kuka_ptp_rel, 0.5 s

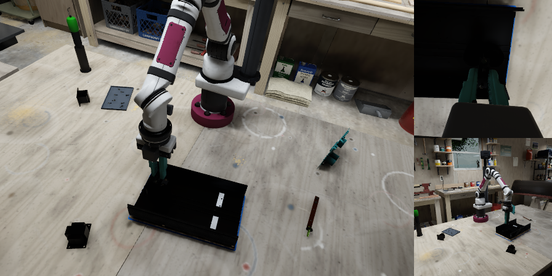R joints 0 33 98 -17 58 -18, 416 -5 879, -1 -2 -100, 7 -100 2, 13. Camera 760 214 1432, -67 -20 -72, -36 93 8

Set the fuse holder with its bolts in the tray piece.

PTP_REL {A1 -8.86, A2 12.07, A3 -9.90, A4 0.99, A5 -2.33, A6 7.50}
GRIP(7.2)
